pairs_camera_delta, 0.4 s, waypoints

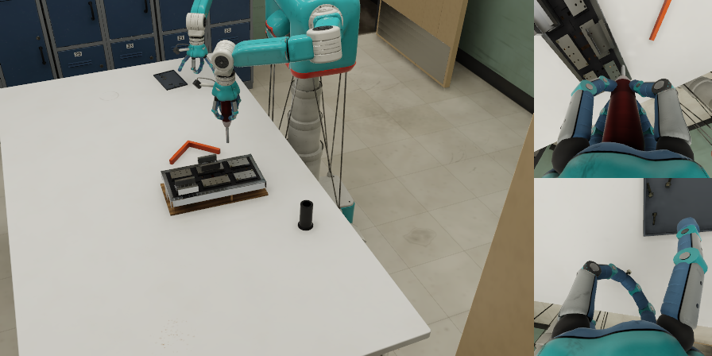R -286 -435 2483, -2 87 49, 35 -46 82, 0, tips 0 -4 111, 85 0 117, 0 5 111, -84 0 118. L -126 -201 1881, -2 72 70, -64 -54 55, 26, tips 0 20 122, 20 0 122, 0 -19 122, -19 0 122. Base. Camera 1233, 1 -79 -61

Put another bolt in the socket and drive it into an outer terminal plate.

R: position x=+13 y=+0 z=-42 rotation rx=-7.6 ry=-13.5 rz=-6.6 thumb thumb_x=+0 thumb_y=+3 thumb_z=-2 index index_x=-1 index_y=+0 index_z=+1 middle middle_x=+0 middle_y=-5 middle_z=-3 ring ring_x=+1 ring_y=+0 ring_z=+0 | L: position x=-21 y=-46 z=+58 rotation rx=+11.2 ry=+8.3 rz=+8.4 grip=-15 thumb thumb_x=+2 thumb_y=-29 thumb_z=-19 index index_x=-40 index_y=+4 index_z=-33 middle middle_x=+9 middle_y=+36 middle_z=-28 ring ring_x=+32 ring_y=+4 ring_z=-22 | base forward=+0 left=+0 turn_left=+0.0
